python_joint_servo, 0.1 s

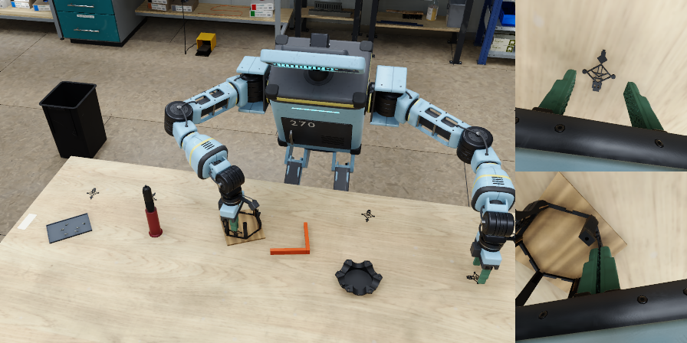R joints 124 40 -106 96 92 -76 150, 541 -210 822, 1 2 -100, 100 -7 0, 2. L joints 111 62 -90 57 -89 80 -88, 555 579 798, 0 -1 -100, 99 11 0, 63. Torso joints 359. Base. Camera 1745 185 2098, -75 -19 -64, -23 97 -3
right.servo_j([2.168, 0.697, -1.843, 1.680, 1.600, -1.320, 2.611])
right.gripper.move(0.002)
left.servo_j([1.930, 1.073, -1.569, 1.003, -1.556, 1.402, -1.530])
left.gripper.move(0.063)
torso.move(0.359)
base.move(0.000, 0.000, 0.000)

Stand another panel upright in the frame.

right.servo_j([2.166, 0.693, -1.843, 1.673, 1.605, -1.326, 2.607])
right.gripper.move(0.016)
